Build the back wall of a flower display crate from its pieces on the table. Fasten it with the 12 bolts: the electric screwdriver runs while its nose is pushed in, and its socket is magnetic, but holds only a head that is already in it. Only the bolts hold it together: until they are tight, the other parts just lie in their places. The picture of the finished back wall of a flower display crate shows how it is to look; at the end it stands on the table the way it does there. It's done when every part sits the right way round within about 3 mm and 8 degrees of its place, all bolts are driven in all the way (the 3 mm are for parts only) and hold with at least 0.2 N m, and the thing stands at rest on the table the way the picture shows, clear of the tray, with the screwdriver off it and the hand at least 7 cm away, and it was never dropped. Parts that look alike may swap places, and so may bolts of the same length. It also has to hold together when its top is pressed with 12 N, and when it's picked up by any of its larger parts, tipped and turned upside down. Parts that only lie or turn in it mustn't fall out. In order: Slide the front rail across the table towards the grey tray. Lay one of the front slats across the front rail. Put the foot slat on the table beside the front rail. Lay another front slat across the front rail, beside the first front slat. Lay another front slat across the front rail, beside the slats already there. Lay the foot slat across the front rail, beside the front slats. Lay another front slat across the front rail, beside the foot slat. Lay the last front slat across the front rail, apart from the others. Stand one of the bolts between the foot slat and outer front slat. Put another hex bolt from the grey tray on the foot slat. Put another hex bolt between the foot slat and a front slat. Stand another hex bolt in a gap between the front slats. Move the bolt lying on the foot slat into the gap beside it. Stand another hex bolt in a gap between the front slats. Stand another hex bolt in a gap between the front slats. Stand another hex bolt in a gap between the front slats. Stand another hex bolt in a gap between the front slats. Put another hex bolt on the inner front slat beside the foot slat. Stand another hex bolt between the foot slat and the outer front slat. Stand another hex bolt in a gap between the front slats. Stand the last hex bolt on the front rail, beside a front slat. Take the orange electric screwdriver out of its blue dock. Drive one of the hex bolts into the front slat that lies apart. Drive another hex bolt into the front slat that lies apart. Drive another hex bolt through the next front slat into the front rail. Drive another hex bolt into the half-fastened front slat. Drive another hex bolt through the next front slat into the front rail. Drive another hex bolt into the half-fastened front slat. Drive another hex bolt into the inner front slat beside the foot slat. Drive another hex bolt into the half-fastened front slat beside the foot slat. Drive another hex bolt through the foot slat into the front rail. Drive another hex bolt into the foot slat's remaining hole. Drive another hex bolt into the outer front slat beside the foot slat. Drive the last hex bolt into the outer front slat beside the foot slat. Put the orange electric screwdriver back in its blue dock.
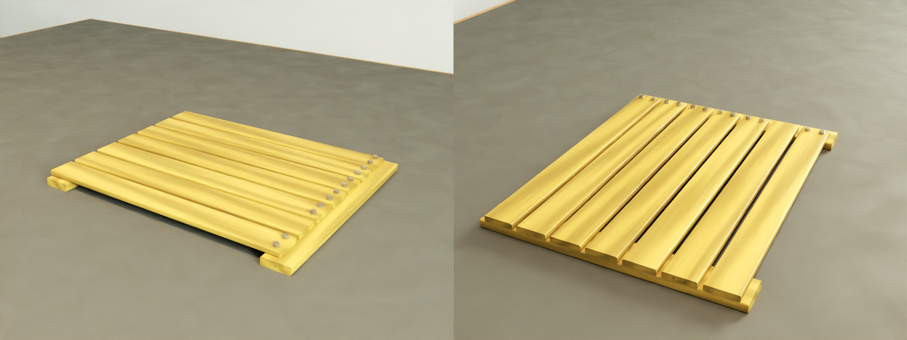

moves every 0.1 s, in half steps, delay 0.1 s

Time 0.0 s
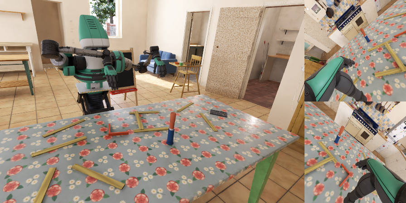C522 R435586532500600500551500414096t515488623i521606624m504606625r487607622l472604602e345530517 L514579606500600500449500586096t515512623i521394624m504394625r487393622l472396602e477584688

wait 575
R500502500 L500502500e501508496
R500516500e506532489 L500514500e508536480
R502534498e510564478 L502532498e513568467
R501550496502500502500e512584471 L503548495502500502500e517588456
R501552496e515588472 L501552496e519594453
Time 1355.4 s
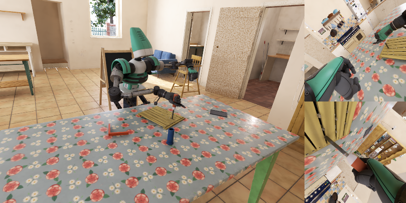C522 R555619543545506411585529545000t533578595i529610621m506534571r491530567l479528566e431615563 L594598632506596474479526594003t518466607i518440608m506457574r490460566l479461559e567584744

Rl499512481
Rr499514486
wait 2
R498502498
R495494497502500498500t499502498r498514487
R491486494505500493500
R487478488508500490500
R488474482510500490500t500502498m500510483
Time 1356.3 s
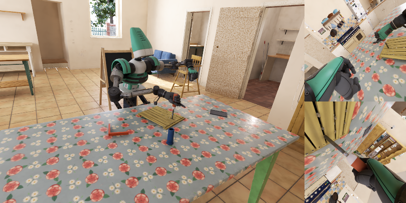C522 R555618542545507411585526546000t533578595i529610621m506534571r491530567l479528566e430615563 L594598631506597475479526594003t518466607i518440608m506457574r490460566l479461559e567584744

R492480473511500492500
R500490459
R504496450
R505498458502500500500
R502496473
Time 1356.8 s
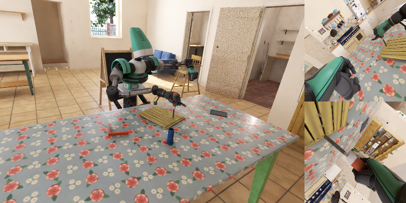C522 R554615533546510412587518547000t533578594i529610621m506534571r491530567l479528566e428612562 L594598631506596474479526594003t518466607i518440608m506457574r490460566l479461559e567584744

R501496487
R499498496m499510483
hold
Rl498512481
hold
hold
Rm500510483l499512481
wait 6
Rm500510483
hold
hold
Rl500512481
Rt500501499l499512481
hold
Rm501510483
hold
hold
hold
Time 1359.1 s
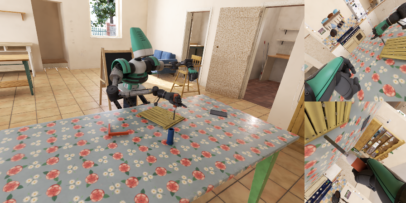C522 R554615530546510412587518547000t533578594i529610621m506534571r491530567l479528566e428611562 L594598631506596475479526594003t518466607i518440608m506457574r490460566l479461559e567584744

hold
Rm500510483r498514487
Rt499502498
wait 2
R499496506
R502494520498500502500
R505494536495500505500m500510483
R507494554491500508500
R506496558492500510500
R506498546493500508500
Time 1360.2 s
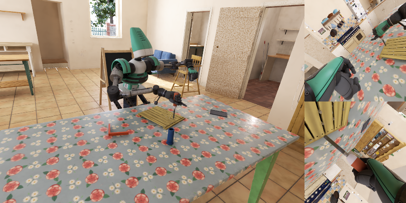C522 R555614536546508411586522546000t533578594i529610621m506534571r491530567l479528566e430612562 L594598631506597475479526594003t518466607i518440608m506457574r490460566l479461559e567584744

R502500528497502505500t500501499
hold
R501498504500500502500m499510483
R500498500
hold
